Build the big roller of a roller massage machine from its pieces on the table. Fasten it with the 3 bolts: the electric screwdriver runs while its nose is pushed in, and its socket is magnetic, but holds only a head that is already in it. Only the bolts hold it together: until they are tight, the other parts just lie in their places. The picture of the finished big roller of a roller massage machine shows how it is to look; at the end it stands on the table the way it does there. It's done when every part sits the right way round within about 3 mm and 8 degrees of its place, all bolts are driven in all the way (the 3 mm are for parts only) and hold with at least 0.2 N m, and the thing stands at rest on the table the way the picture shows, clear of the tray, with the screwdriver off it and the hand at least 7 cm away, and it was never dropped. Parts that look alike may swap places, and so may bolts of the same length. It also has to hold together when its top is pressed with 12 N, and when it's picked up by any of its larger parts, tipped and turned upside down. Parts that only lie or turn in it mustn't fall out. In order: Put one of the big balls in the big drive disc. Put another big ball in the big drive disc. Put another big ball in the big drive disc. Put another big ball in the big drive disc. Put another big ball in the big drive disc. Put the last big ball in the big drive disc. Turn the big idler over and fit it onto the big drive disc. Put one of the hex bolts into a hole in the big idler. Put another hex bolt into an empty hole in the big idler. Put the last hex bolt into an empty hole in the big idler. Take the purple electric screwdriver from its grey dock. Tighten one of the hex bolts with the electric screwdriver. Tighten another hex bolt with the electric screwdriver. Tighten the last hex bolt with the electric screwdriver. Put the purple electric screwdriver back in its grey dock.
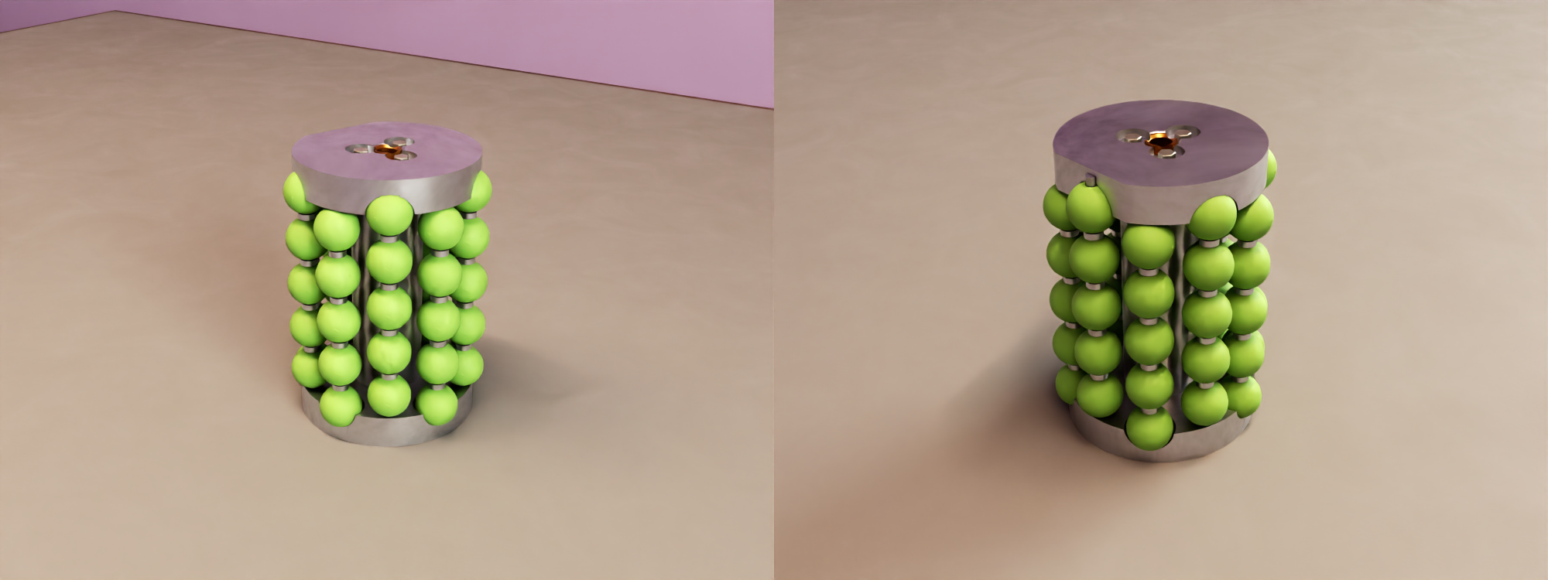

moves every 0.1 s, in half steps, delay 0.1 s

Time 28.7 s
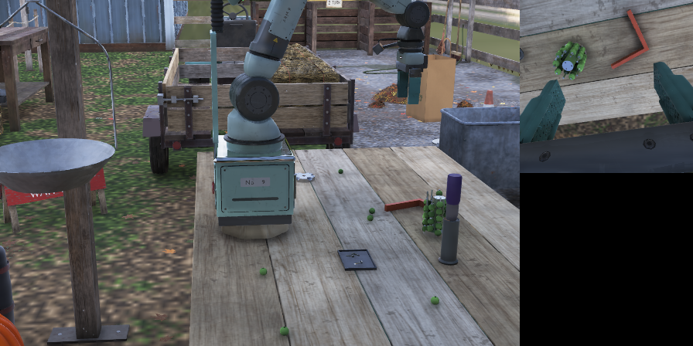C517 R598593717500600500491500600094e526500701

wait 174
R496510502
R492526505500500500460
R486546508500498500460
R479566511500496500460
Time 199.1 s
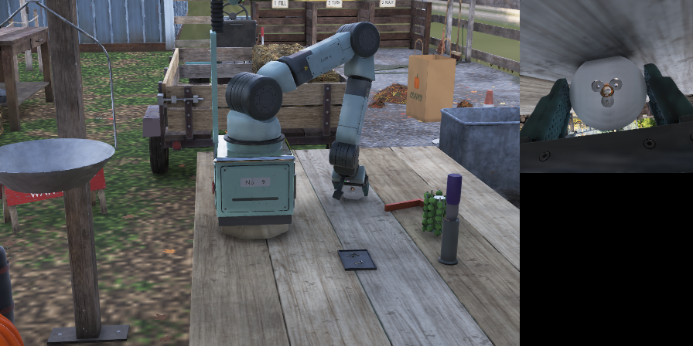C517 R569673763522569569405500530076e565554740

R516454489492518505500
R534442476484538507500
R544440471479552511500
R549442467477558514500
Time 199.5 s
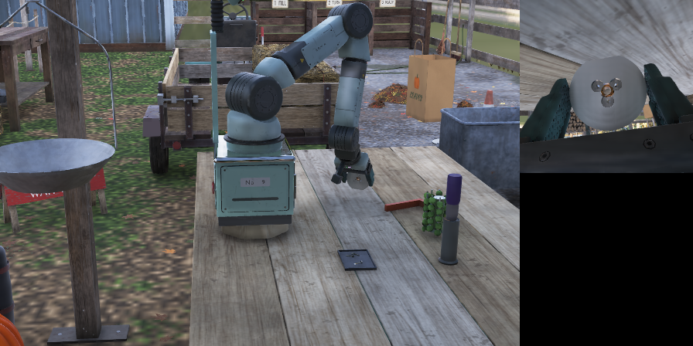C517 R574663759531575558412499548076e559540738

R551444463476562520500
R551448463478562524500
R551452463481562526500
R549458462482558529500
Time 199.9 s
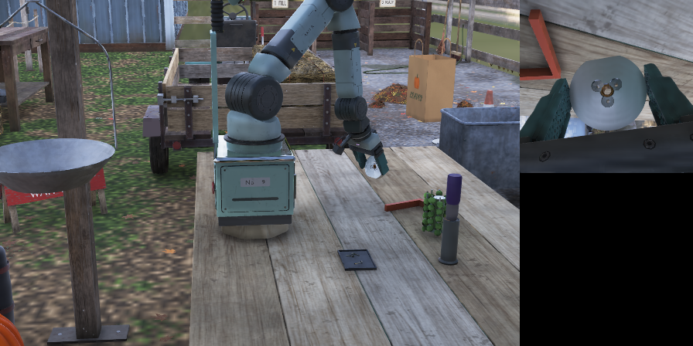C517 R585651751537589527443499582076e546521733

R552466457485558533500
R555474452488558535500
R555484445494556536500
R554490439496554540500
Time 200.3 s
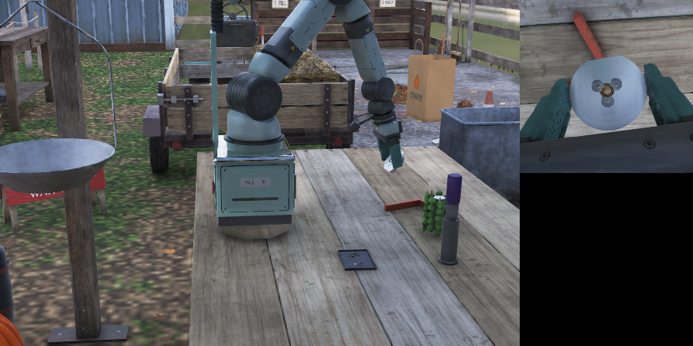C517 R597645741520598504484499599076e546516724

R551496437501550540500
R550496434505548541500
R548498431510542541500
R546498430513536541500
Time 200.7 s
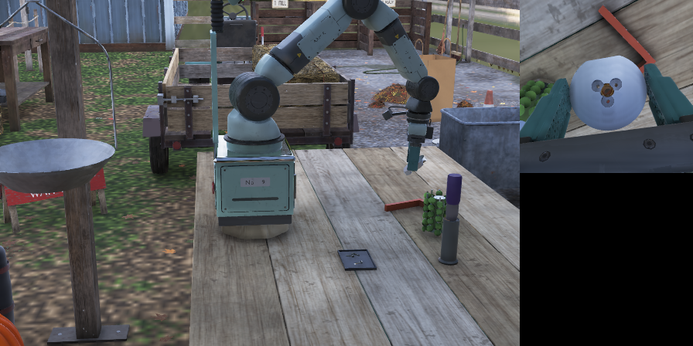C517 R608643727490599503522499597076e559524711

R543498426514532539500
R541498422515528537500
R537498417516522536500
R534498415518516532500
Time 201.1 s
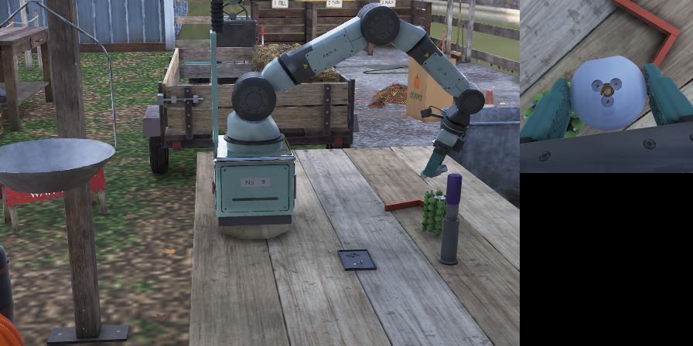C517 R618643711464591519545499590076e572539696

R529500412519512530500
R525500414517510529500
R519502423514506523500
R514506436511502516500
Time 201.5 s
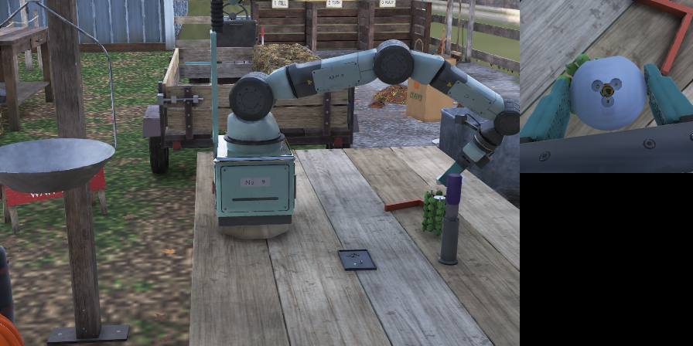C517 R624643692447578534553499585076e580561681

R509510459507500511500
R503516476503500507500
R501512491
hold
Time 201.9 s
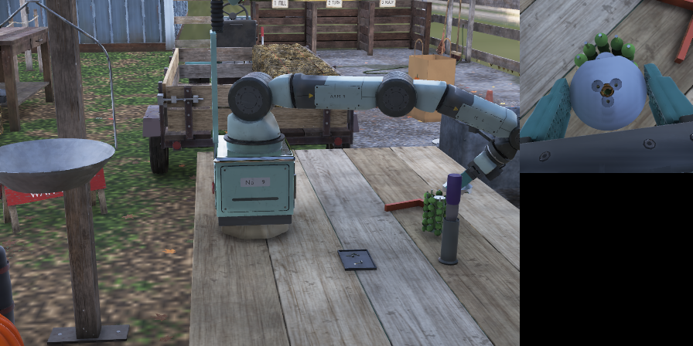C517 R626645683442572538554498584076e582581675

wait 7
R500500500
hold
hold
R499500502
R491502506
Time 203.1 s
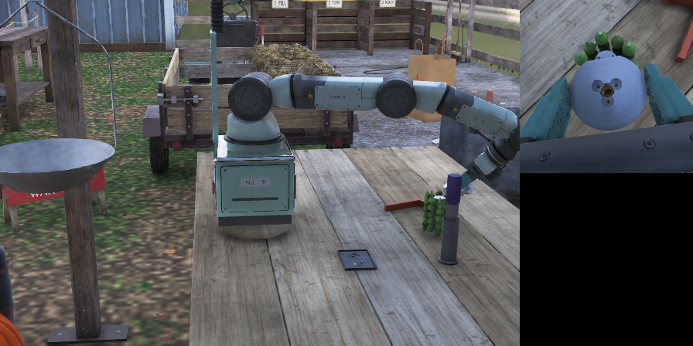C517 R626645683442572538554498584076e582581675

R481504512
R477504514
R476504516
R474504519
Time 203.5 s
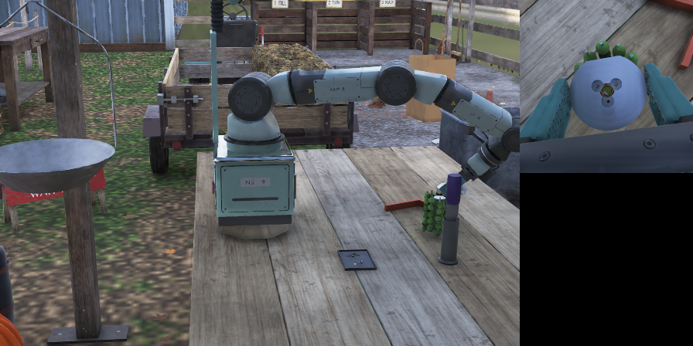C517 R622646686442572538554498584076e582573675

R474504519
R480502513
R486500508
R492500505
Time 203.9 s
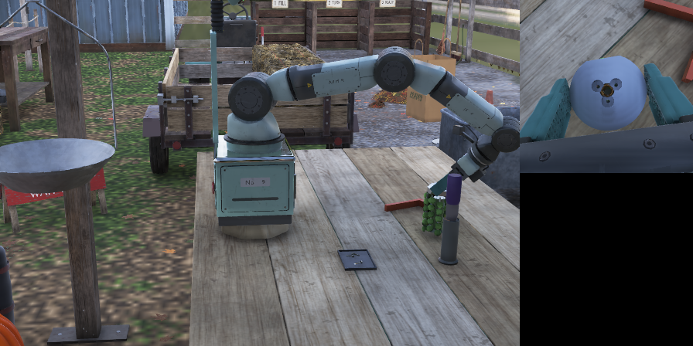C517 R617647689442572538554498584076e580565676

hold
hold
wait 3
R500502500
R500504500
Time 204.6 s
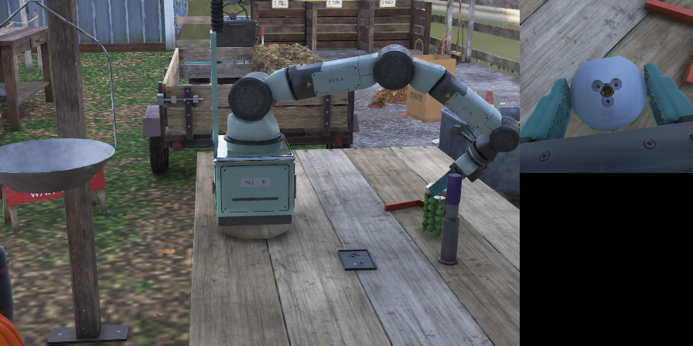C517 R616648690442572538554498584076e580564677

R500506500
R501506498
R501504498
hold
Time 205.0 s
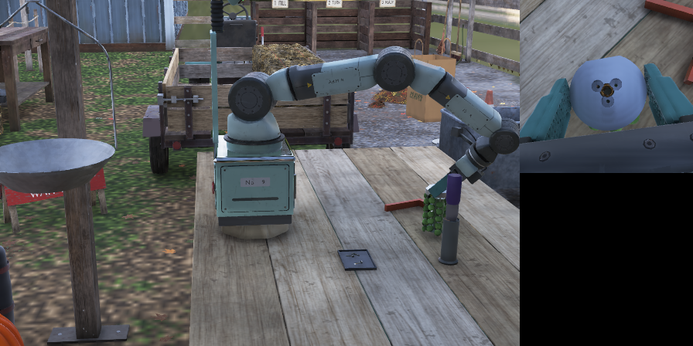C517 R616649690442572538553498584076e580565677

R501504498
R503504499
R502504501
R500502500
R500502500
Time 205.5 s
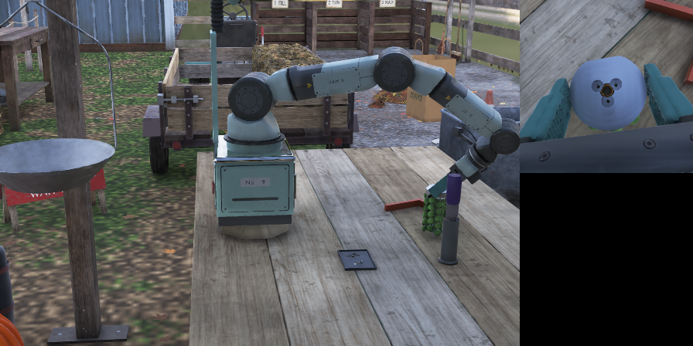C517 R616649690442572538553499584076e581565677

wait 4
R500502500
R501504498
hold
hold
R503504499
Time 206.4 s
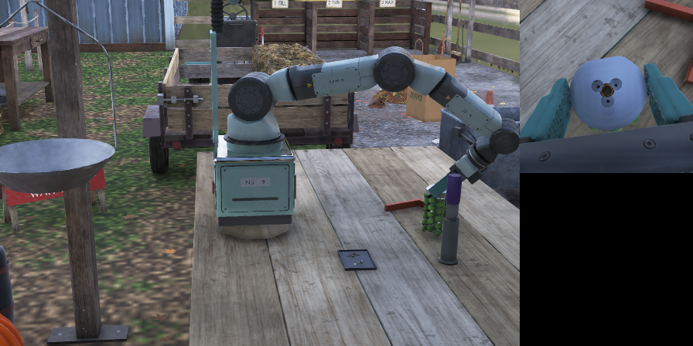C517 R616649690442572538553499585076e581565677

R502504501
hold
R500504500
R498504499
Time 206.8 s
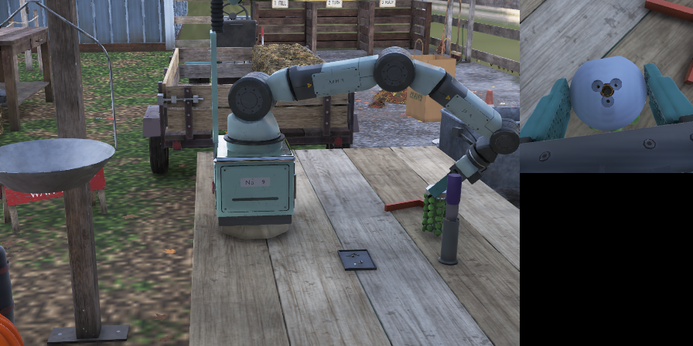C517 R616649690442572538553499585076e581565677

hold
R501504498
R501506498500500500500
R500510500
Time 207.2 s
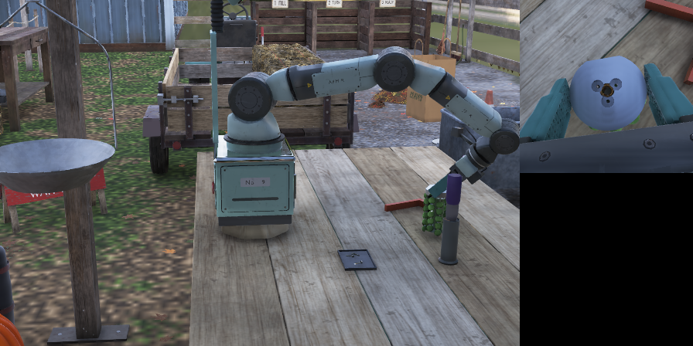C517 R616649690442572538553498585076e581565677

R500510500
R502506501
R500506500
R500506500
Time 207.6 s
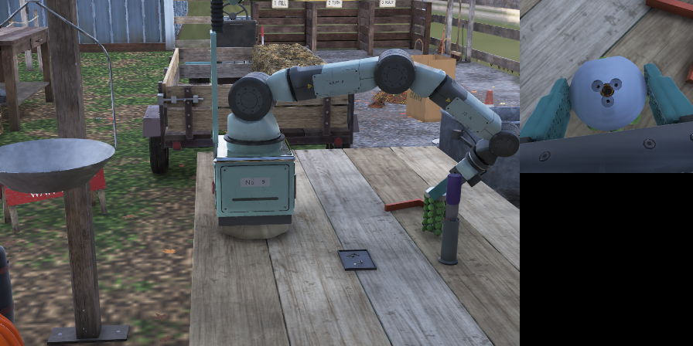C517 R616651690442572538553499585076e581567677

R500506500
hold
R500504500
hold
hold
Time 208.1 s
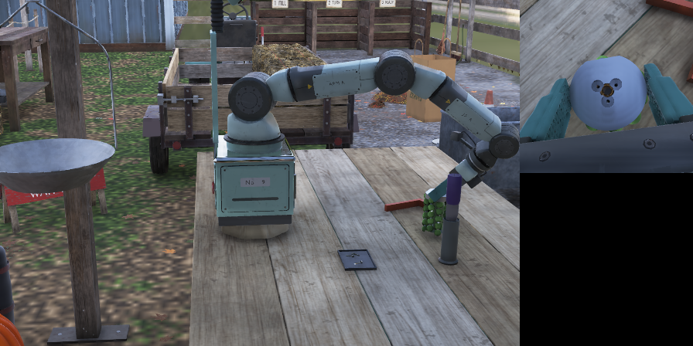C517 R616652690442572538553499585076e581567677

hold
hold
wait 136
R500504500501500498514
R500504500501500498512
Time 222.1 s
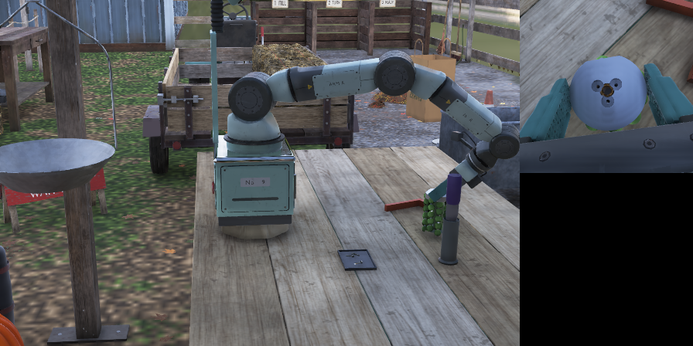C517 R616652690442572538553499585076e581568677

hold
hold
hold
R500490500
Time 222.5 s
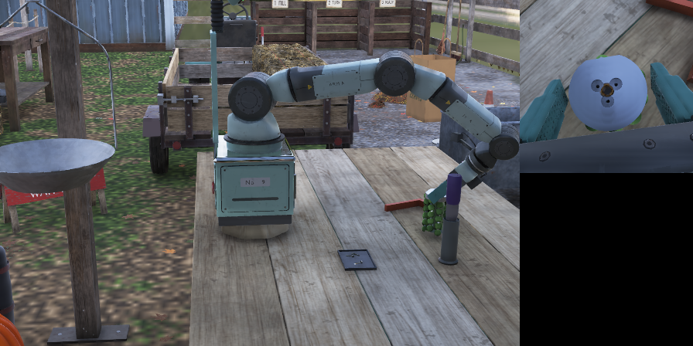C517 R616652690442572538553498585088e581568676

R500480500
R498464499498504499500
R495450497498510496492
R482442487495520492500
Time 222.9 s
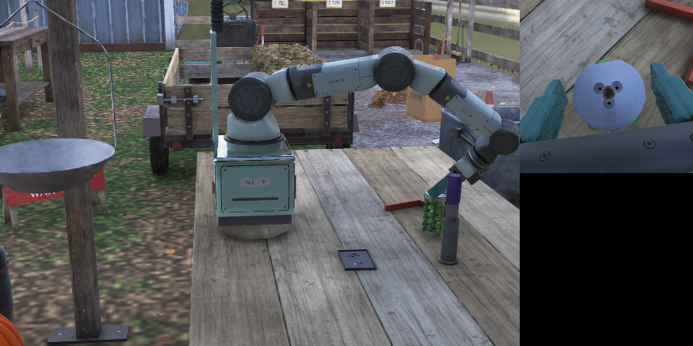C517 R616648690443572538554498584088e580564676

R466440472492528490500
R450450460490530489500
R438468452487530490500
R431482448486530489500
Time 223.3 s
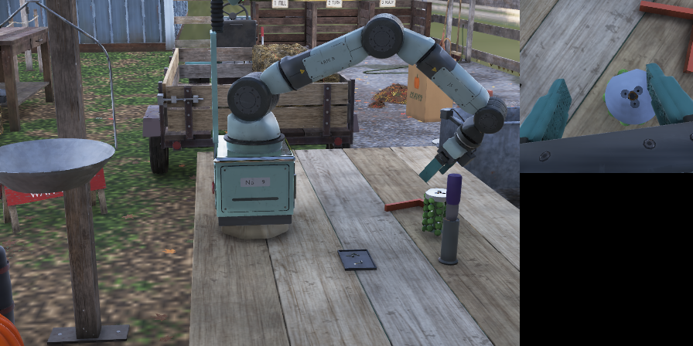C517 R609636684456578544569498572080e570541672

R430488445486528489500
R429492444483524489500
R429496444481520488500
R425498442480516487500
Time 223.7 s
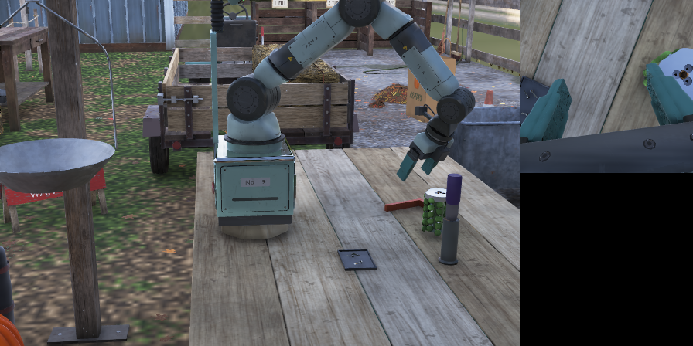C517 R594633672473586542583499556080e557524669

R424500441479510489500
R424504441479502489500
R425510442479496489500
R426522445479490489500
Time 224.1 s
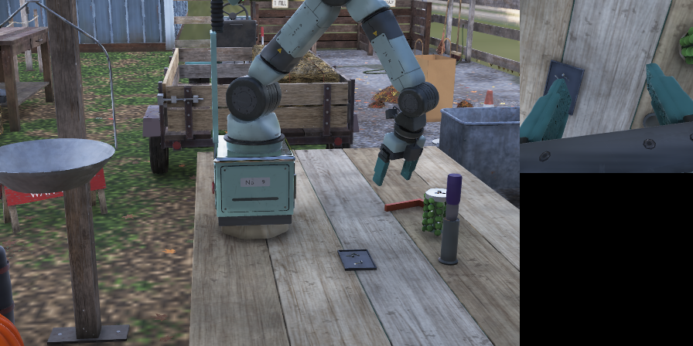C517 R577633659484594530587499550080e544513669

R429536444479484489500
R441550452481480488500
R450564460481476488500
R464574471483474489500
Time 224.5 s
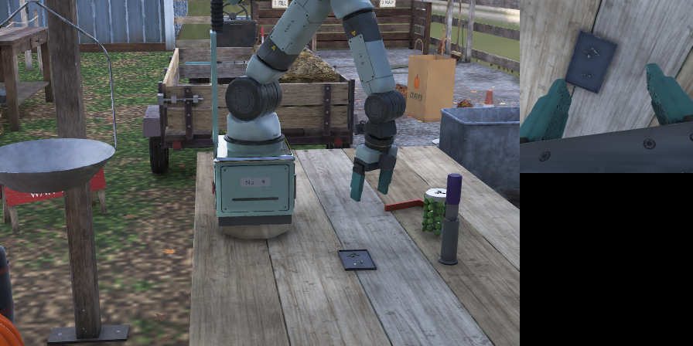C517 R562641648491599514581499559080e539511665

R476582483486472489500
R486578492489474491500
R493568496491480492500
R498550496494488494500
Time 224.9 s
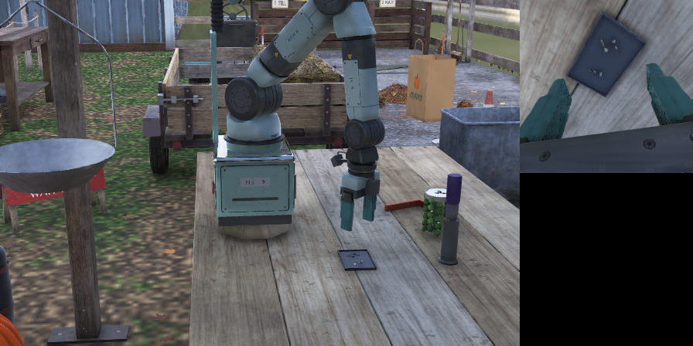C517 R556658643498600503567500574080e544520654

R498536499
R500520500
R500508500500500500500
hold
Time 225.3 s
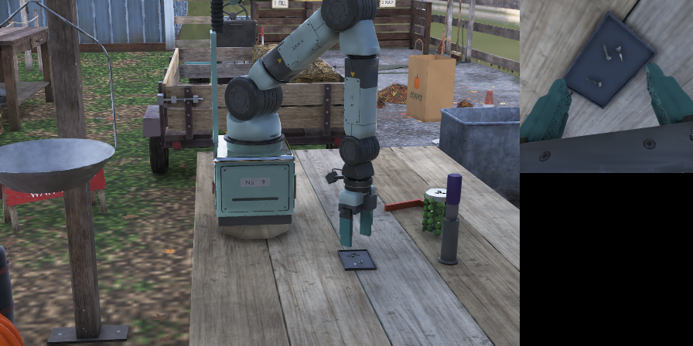C517 R556667643500600500563500578080e548527649

hold
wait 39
R503498495500496500500
R506496490500490500500
R510500487500474500500
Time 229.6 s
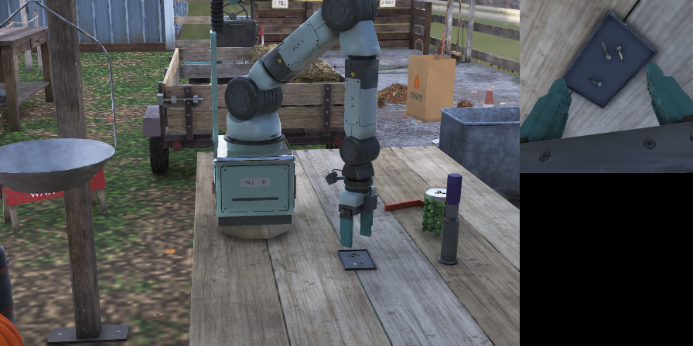C517 R556667642500600500562500579080e548527649

R510504487500456500500
R510506487500444500500
R512508488500434500500
R511510490500432500500
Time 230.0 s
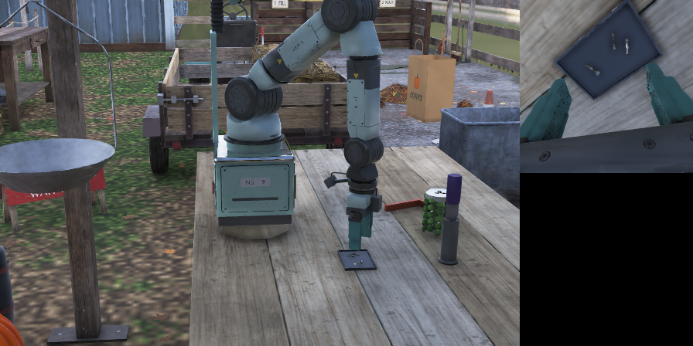C517 R558667639500600500536500593080e548528648

R508510491500434500460
R507510493500442500460
R507512493500452500460
R503516495500470500460
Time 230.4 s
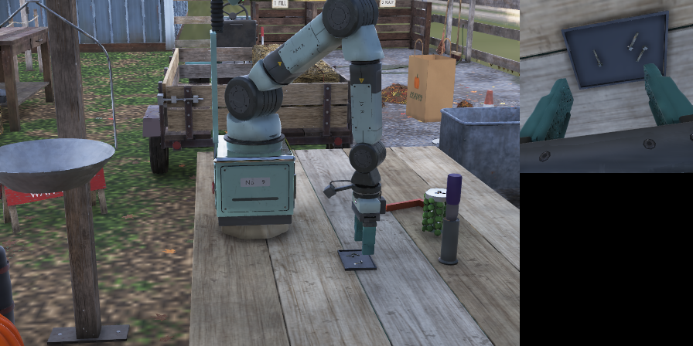C517 R560669637500600500487500599068e548530646

R501522498500486500466
R501516498500496500500
hold
hold
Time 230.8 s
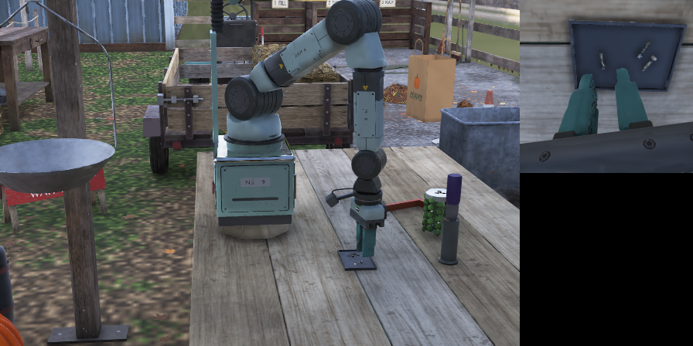C517 R561673637500600500473500596020e550534644

R500500500
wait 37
R500500500500500500494
R500504500
R500510500500498500500
R500512500
